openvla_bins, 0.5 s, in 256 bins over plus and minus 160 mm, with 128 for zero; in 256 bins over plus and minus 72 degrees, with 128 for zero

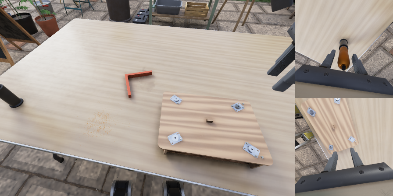R 290 -45 293, 0 61 79, 31 -75 58, 40. L -540 -75 425, 1 62 79, 18 77 -61, 52. Base. Head 0 52. Camera 447, 0 -62 -79

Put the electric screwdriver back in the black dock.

128 128 128 128 128 128 93 128 96 86 128 128 128 121 128 128 128 128 128
